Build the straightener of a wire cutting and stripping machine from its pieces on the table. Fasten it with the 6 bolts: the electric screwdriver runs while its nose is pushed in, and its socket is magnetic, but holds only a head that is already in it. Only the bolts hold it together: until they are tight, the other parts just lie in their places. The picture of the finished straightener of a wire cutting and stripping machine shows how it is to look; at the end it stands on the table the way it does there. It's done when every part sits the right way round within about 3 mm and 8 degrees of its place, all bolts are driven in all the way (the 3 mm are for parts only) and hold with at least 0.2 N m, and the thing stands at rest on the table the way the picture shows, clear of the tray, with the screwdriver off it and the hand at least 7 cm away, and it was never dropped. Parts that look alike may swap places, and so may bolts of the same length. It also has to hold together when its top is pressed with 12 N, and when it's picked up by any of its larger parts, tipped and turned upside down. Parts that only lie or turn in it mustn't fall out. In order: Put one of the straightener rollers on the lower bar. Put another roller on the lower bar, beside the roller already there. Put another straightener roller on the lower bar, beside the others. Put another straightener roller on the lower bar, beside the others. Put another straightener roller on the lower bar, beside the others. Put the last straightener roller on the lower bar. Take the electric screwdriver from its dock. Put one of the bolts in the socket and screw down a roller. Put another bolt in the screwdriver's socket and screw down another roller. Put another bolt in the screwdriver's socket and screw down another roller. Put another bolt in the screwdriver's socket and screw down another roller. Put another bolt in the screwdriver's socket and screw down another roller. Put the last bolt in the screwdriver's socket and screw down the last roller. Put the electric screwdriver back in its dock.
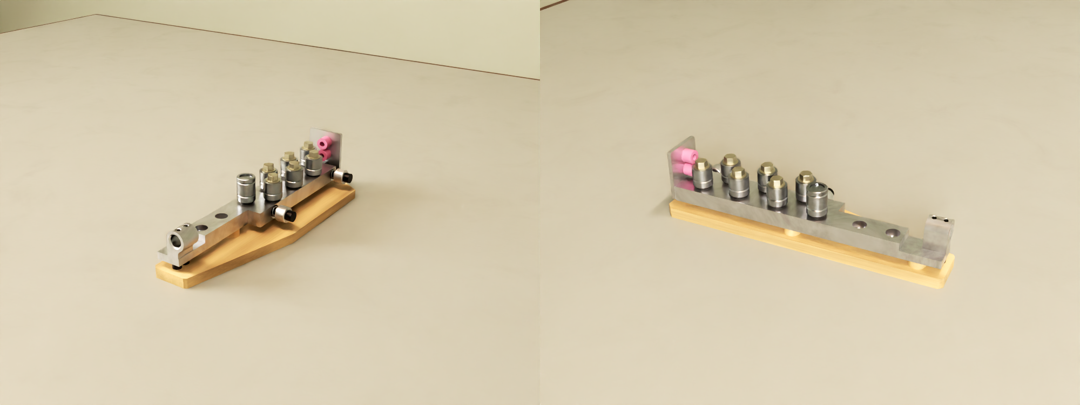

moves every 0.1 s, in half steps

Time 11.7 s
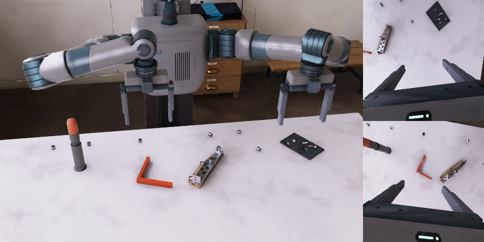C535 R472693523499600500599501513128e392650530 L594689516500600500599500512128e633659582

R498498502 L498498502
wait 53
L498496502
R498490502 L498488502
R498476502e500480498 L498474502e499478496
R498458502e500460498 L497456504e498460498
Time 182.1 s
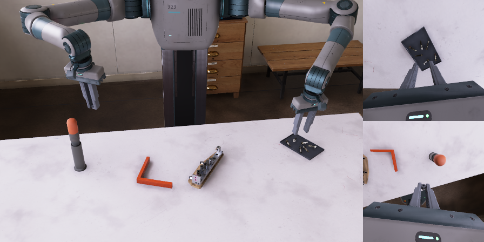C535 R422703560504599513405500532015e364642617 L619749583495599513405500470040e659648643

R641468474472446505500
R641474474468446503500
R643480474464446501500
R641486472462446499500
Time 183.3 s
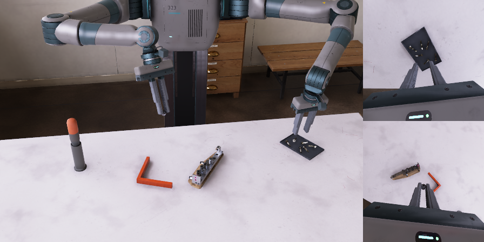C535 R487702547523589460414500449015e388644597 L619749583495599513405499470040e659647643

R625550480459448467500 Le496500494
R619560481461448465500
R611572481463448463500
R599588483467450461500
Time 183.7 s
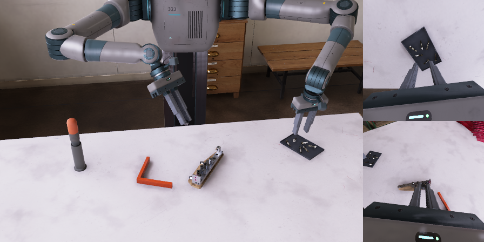C535 R506711544549574454431500427015e390659596 L619749583495599513405499470040e659647643

R586604484471452463500e503624518
R572616488475454465500 Le498502494
R556626492481458471500
R538630495487464478500e532544495
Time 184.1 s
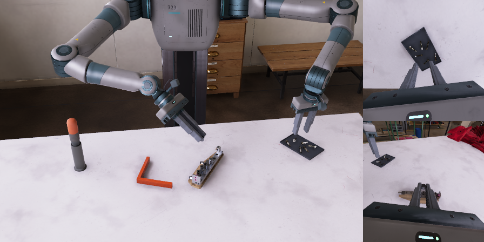C535 R519727542572557461452500412015e391675598 L619749583495599513405500470040e659647643

R522614497492474484500
R506592496496484490500
R498558498
R494530498498496498500
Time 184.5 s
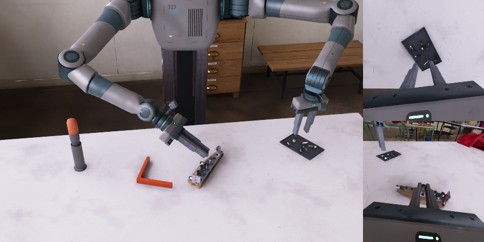C535 R522743541580550468463501407015e396678596 L619749583495599513405499470040e659647643

hold
hold
hold
hold
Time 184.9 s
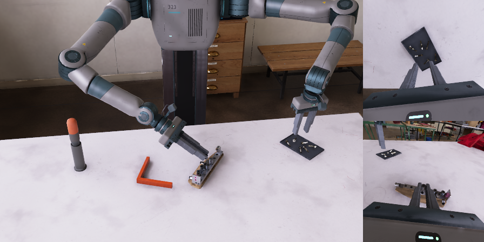C535 R522745541581550468464500407015e396678596 L619749583495599513405499470040e659647643

hold
hold
R500498504
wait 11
R498504502
R498514502
R498524502
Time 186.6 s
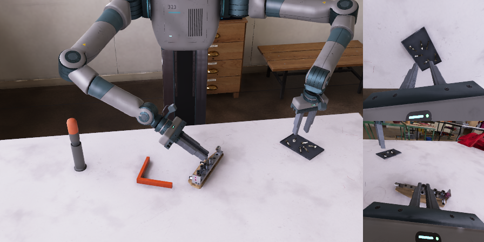C535 R522745541581550468464500407015e396678596 L619749583495599513405499470040e659647643

R498526502
R498524502
R500520502
R500516502
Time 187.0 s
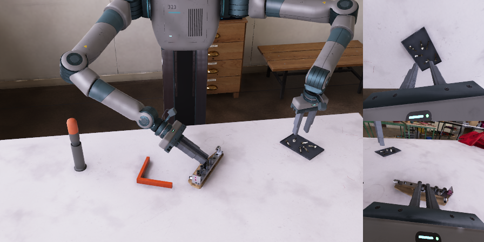C535 R522749541581550469464500407015e397680596 L619749583495599513405499470040e659647643

R500512504
R498508504
hold
R498502502
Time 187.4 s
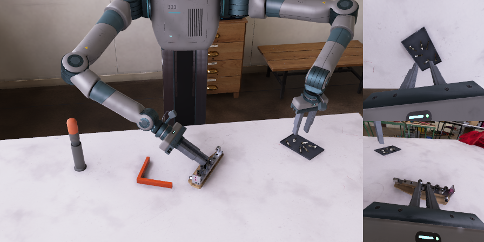C535 R522751541581550469464500407015e398682596 L619749583495599513405499470040e659647643

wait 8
R498500502
hold
hold
hold
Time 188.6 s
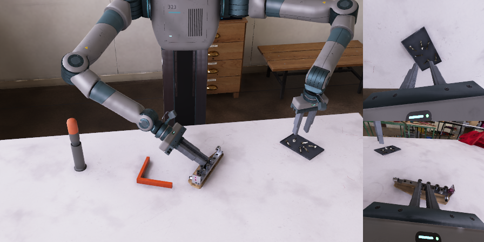C535 R522752541581550469464500407015e398682596 L619749583495599513405499470040e659647643

hold
hold
hold
hold
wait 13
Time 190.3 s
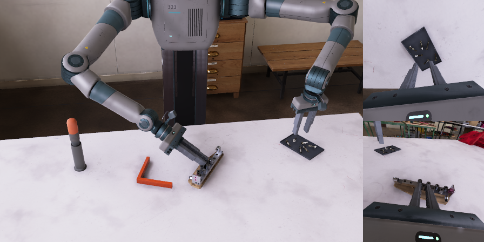C535 R522752541581550469464500407015e398682596 L619749583495599513405499470040e659647643

R498500502500500500505
hold
hold
hold
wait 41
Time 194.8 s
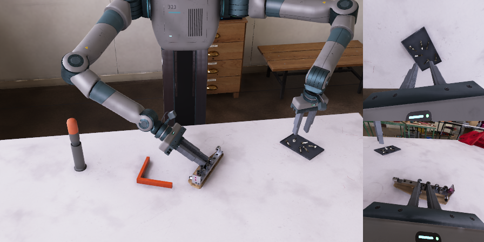C535 R522752541581550469464500407020e398681596 L619749583495599513405499470040e659647643

R500490504 L500498502500508500500
R500468504 L506498502500522500500
R492440504502506504500e480484505 L510498504500536500500
R472414501504518508500 L512496504500544500500
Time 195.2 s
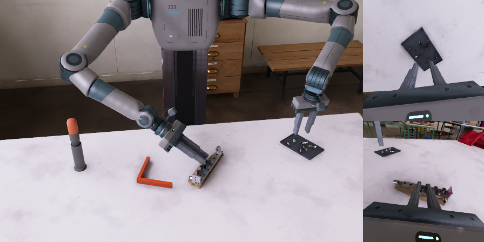C535 R521747541580551468462500407020e397680596 L620749583497599513402499481040e659647643

R446402500508528516500e445496528 L510496504500540500500
R416400496511536522500
R394404495515538528540
R382414497519540531540e450416509
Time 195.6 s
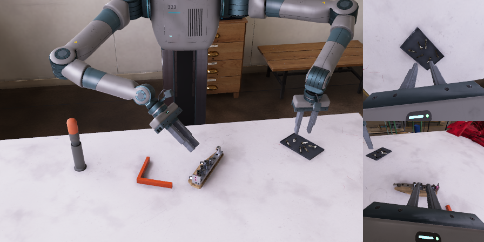C535 R509732540566562458446500416037e388678600 L621749583499599514400499495040e659647643

R374422500523538533540
R368426502525538533512
R366430506529536533500
R362432508529536531500e468400513
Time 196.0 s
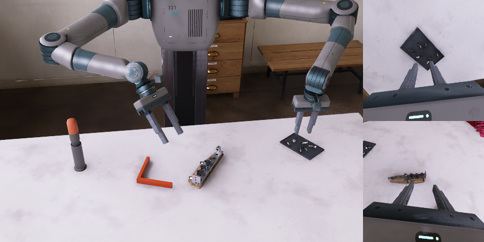C535 R490722540546577456430500428064e381664602 L621749583499599514400499495040e659648643

R360436508531536529500 Le496496492
R360438510533536527500
R360438510535536525500
R360442512535536525500
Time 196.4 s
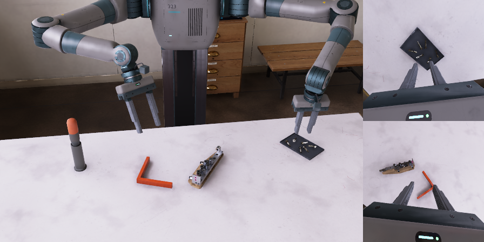C535 R469712540527589463418501443064e375649605 L621749583499599514400499495040e659647643

R360444510535536523500
R360446512535536521500
R358446512536538517500
R356448512536538515500
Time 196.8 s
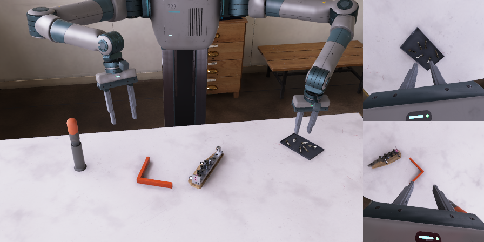C535 R447704542511596476408500460064e372641609 L621749583499599514400499495040e659647643

R356450512536540513500
R358452512534540511500
R358456512532542509500
R358462512528542505500
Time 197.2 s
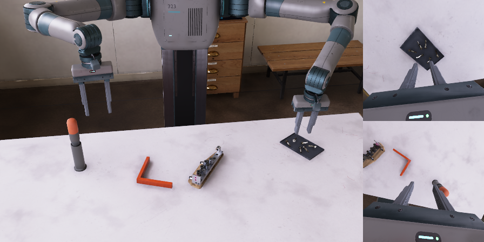C535 R425697543502600492402500481064e368637613 L621749583499599514400499495040e659647643

R358472510522544503500e477486527
R364486508516548502500
R384504507508546502500
R416524506504538502500
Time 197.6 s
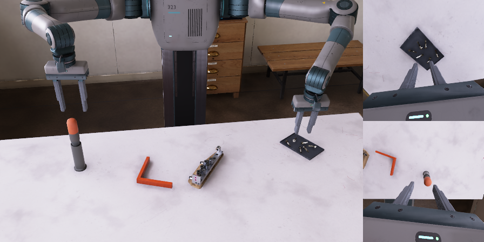C535 R405696544501600500400501505064e364636618 L621749583499599514400499495040e659647643

R450532503500526502500
R476526501500516500500
hold
hold
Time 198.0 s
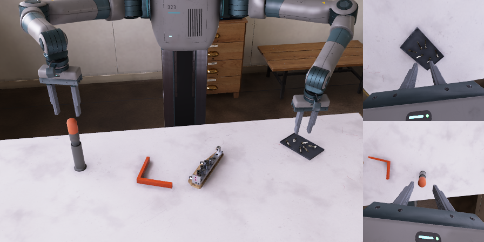C535 R401700544501600500401500514064e362638620 L621749583499599514400499495040e659648643

hold
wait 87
R500502504
R504520502
R508542502
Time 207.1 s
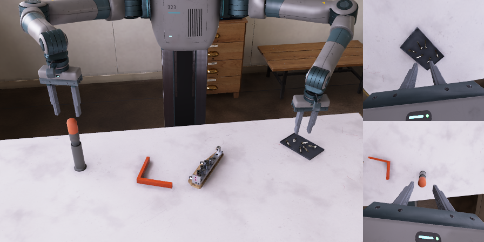C535 R401700544500600500401500514064e362638620 L621749583499599514400499495040e659648643

R508576502
R506602502
R502616504
R500612504e502544492
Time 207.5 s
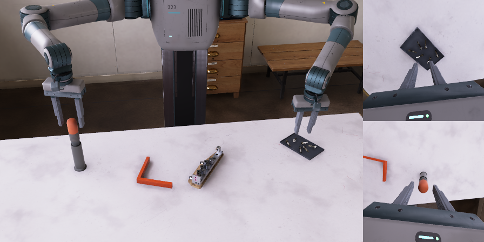C535 R402714544500600501401500514064e361644619 L621749583499599514400499495040e659648643

R500594504
R500570502
R500544502
hold
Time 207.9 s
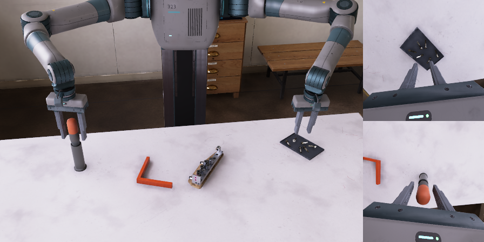C535 R402727544500600501401500514064e361649619 L621749583499599514400499495040e659647643

hold
R500500502500500500460
R500498502500500500460
R500498502500500500460
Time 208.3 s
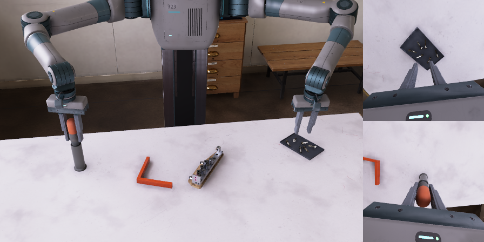C535 R402728544500600501401500514035e362649619 L621749583499599514400499495040e659647643

R498498502500500500490
R498498502500500500490
R498498502500500500490
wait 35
R498494502
R498472502
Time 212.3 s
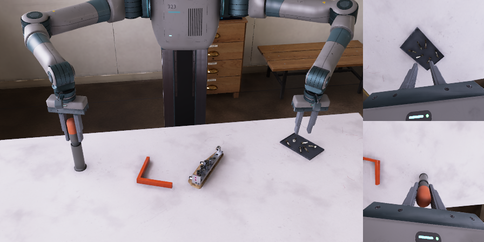C535 R402728544501600501401501514035e361650619 L621749583499599514400499495040e659647643

R500442502
R500404502
R502376504
R502360504
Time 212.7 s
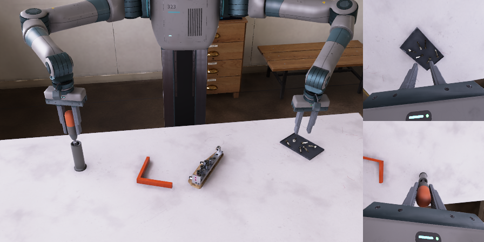C535 R402717544500600500401500514035e361645620 L621749583499599514400499495040e659647643

R504356504e510438496
R506358502500498500500
R520368503500498498500
R552402505498496494500
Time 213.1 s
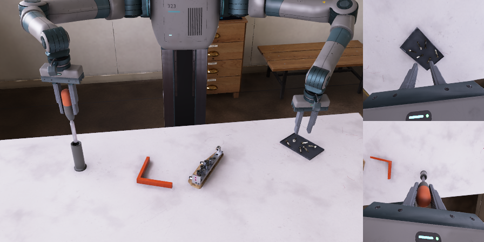C535 R403696544501600500401501514035e362636620 L621749583499599514400499495040e659647643

R588438506498494492500
R614470507498494492500
R628486508500494490500e543490459
R634494510500494490500
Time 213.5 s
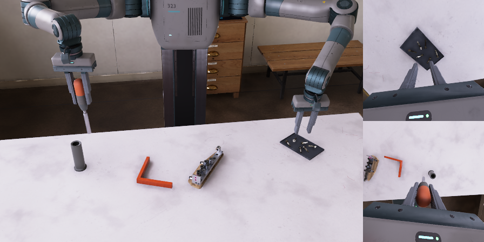C535 R418689545505600500401505511035e367633615 L621749583499599514400499495040e659647643

R634496510500494490500
R634496512498494492500
R634498512498494492500
R634500512500494492500
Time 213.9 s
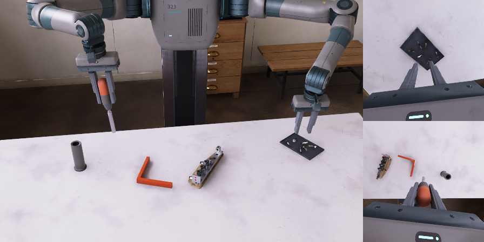C535 R438689546509600500401509508035e374632609 L621749583499599514400499495040e659647643

R634502510500494490500e565496452
R634504510500496490500
R632504510498496490500
R634502510498496492500
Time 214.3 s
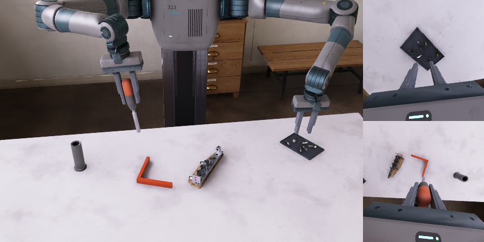C535 R459690547513599500401513505035e384631601 L621749583499599514400499495040e659648643

R634504510498494492500
R634506510500494492500
R634508510500494490500
R634508510500494490500
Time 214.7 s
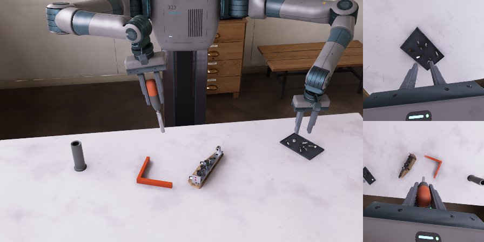C535 R480691548517598501402517502035e396632594 L621749583499599514400499495040e659648643

R634508508500496490500
R634508508498496490500e595506463
R632510508498496490500
R626514508498494490500
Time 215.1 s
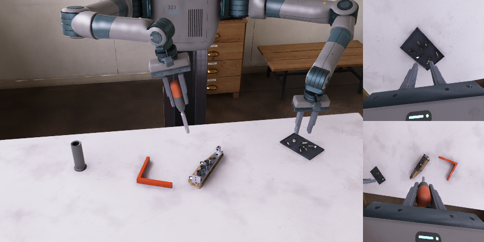C535 R501693548522598501402522500035e410633588 L621749583499599514400499495040e659648643

R614518507500494490500
R588526504500494492500
R560528504500496492500
R532522503
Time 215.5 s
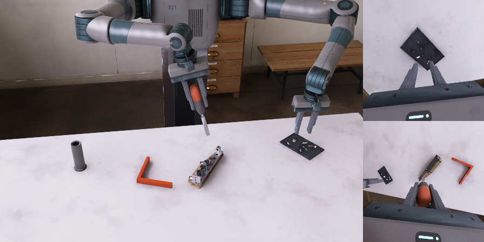C535 R516697549526597502403526497035e421636585 L621749583499599514400499495040e659648643

hold
hold
hold
hold
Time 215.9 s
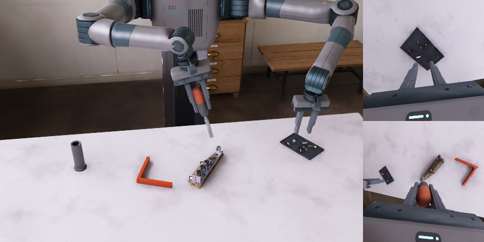C535 R518699549527596502404527496035e422638585 L621749583499599514400499495040e659648643

hold
R498496502
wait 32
L498500504500504500473
L492506506496516500500
